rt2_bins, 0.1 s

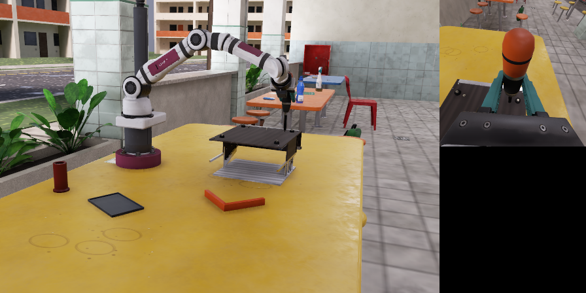R 518 193 1021, 1 87 -50, 100 0 0, 34. Camera 773 -1317 1193, -31 92 -23, 94 33 3

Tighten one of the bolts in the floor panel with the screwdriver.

0 129 128 127 128 128 128 251
